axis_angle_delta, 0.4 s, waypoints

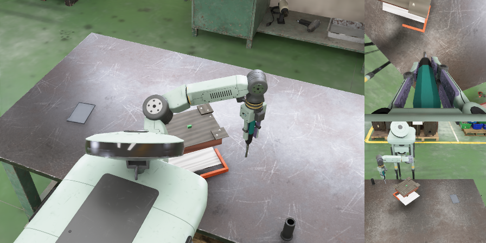R 671 -189 305, -1 0 -100, 84 -54 -1, 27. Base. Camera -468 -399 1448, 67 29 -69, 39 -92 -1

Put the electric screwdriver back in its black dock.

position: -8.4 -10.8 -3.4; rotation: -0.03 0.02 -1.00 26.9; gripper: 0.0
base: 0.0 0.0 0.0
